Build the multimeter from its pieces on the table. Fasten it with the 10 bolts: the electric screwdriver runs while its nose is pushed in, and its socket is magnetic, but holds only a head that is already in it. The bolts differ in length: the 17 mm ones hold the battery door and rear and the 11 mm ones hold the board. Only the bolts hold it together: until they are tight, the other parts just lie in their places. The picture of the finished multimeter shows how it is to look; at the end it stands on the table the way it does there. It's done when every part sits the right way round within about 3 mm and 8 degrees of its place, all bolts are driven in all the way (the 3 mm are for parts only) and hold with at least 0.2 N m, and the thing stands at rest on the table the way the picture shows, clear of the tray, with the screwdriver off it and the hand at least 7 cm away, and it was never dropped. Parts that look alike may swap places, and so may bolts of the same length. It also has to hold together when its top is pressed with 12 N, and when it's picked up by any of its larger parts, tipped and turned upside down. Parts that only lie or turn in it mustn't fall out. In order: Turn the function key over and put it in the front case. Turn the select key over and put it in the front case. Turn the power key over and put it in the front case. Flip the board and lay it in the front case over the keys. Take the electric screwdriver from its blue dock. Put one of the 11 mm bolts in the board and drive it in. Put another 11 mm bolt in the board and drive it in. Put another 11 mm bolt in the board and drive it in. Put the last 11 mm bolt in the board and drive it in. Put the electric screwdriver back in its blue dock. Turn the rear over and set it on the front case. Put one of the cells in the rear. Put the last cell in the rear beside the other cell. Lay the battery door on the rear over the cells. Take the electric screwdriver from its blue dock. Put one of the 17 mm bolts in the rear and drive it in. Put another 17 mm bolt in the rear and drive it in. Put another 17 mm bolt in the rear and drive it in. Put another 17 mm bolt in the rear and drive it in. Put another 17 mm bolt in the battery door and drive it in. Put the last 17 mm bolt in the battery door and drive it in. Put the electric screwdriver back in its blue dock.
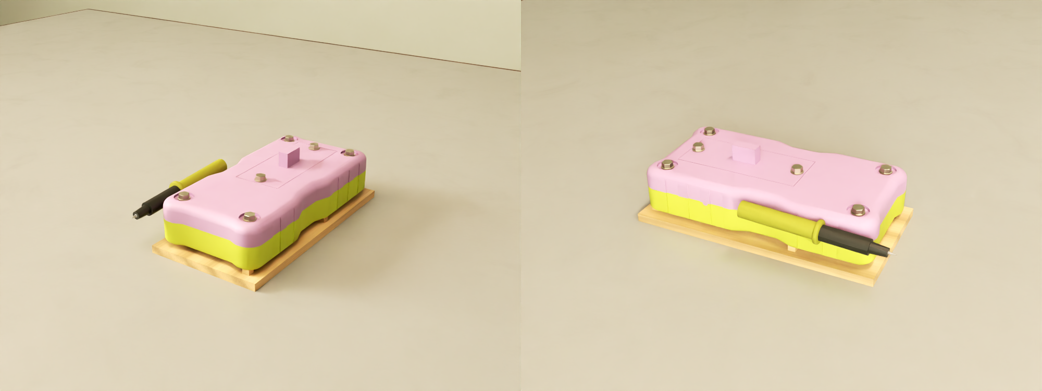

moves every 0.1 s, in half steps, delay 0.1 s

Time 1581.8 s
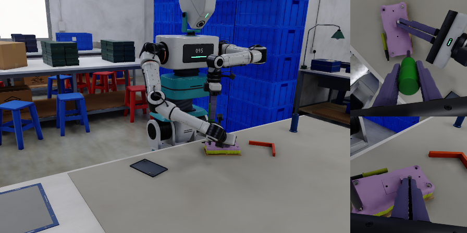C518 R569645605536551578591500458003e479589587 L542612600499600499507499400032e604540646

L500512500
L500514500
L500514500
hold
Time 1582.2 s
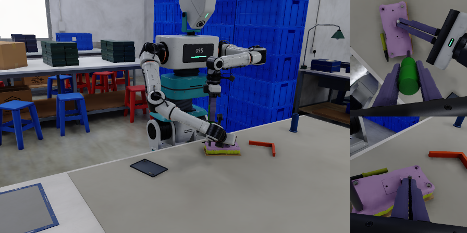C518 R569645605537551578591500458003e479589587 L542614600499600499507499400032e604541646

L503510501
L503512501
hold
hold
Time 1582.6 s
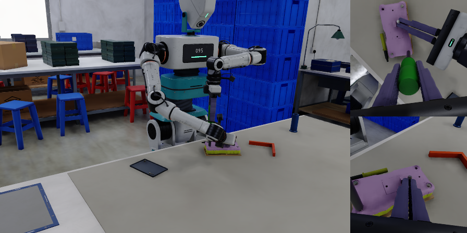C518 R569645605537551578591500458003e479589587 L542615600499600499507499400032e604542646

L500510500
hold
hold
hold
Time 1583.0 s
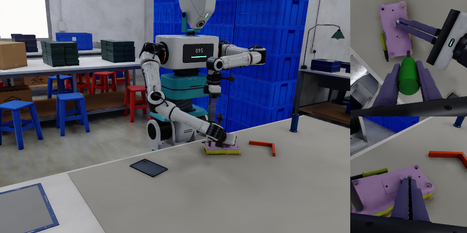C518 R569645605537551578591500458003e479589587 L542615600499600499507499400032e604542646

hold
L502512499
hold
hold
